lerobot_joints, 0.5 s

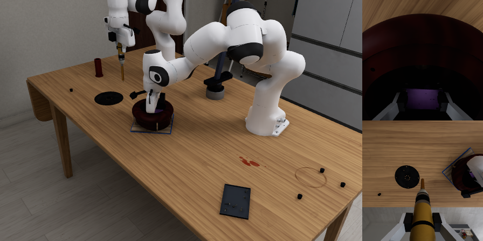R joints 11 -26 6 150 4 56 15, 430 -241 300, 0 0 -100, 0 100 0, 30. L joints -23 49 64 129 -66 48 -140, 427 7 74, 0 0 -100, -72 -69 0, 47. Camera 1236 1090 859, -57 -63 -53, -75 66 3
{"right_j1.pos": 11.1, "right_j2.pos": -25.8, "right_j3.pos": 6.4, "right_j4.pos": 149.8, "right_j5.pos": 3.8, "right_j6.pos": 56.1, "right_j7.pos": 14.8, "right_grip.pos": 37, "left_j1.pos": -23.4, "left_j2.pos": 48.7, "left_j3.pos": 64.0, "left_j4.pos": 129.4, "left_j5.pos": -65.8, "left_j6.pos": 47.8, "left_j7.pos": -139.8, "left_grip.pos": 58}

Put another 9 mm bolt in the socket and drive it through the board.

{"right_j1.pos": 11.2, "right_j2.pos": -25.9, "right_j3.pos": 6.3, "right_j4.pos": 149.8, "right_j5.pos": 4.0, "right_j6.pos": 56.1, "right_j7.pos": 14.6, "right_grip.pos": 0, "left_j1.pos": -23.4, "left_j2.pos": 48.7, "left_j3.pos": 64.0, "left_j4.pos": 129.4, "left_j5.pos": -65.8, "left_j6.pos": 47.8, "left_j7.pos": -139.8, "left_grip.pos": 32}
